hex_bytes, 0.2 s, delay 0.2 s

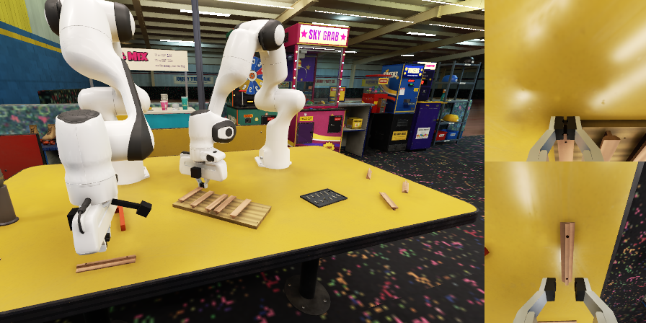R -310 337 462, 0 100 0, 29 0 -96, 22. L -151 373 869, 0 100 -1, 90 0 -43, 4. Camera 401, 0 30 95, 100 -1 0

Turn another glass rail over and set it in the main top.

800800800800800800B857C0807801800800800FF1
